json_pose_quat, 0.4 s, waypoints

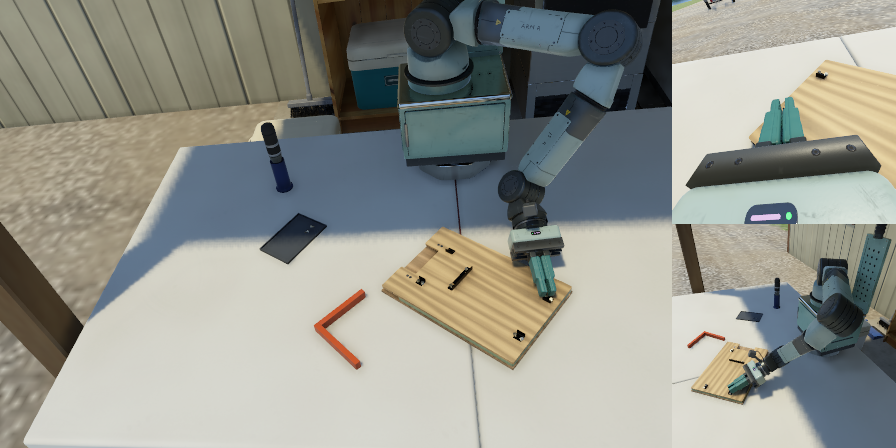R 501 150 805, 94 10 -34, 11 -99 0, 6. Camera 1205 -51 1654, -72 -19 -67, -10 98 -16
{"arm": {"position": [0.501, 0.150, 0.805], "rotation": [0.030, -0.817, -0.045, -0.574], "gripper": 0.006}}

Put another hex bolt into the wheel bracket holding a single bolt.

{"arm": {"position": [0.499, 0.150, 0.804]}}
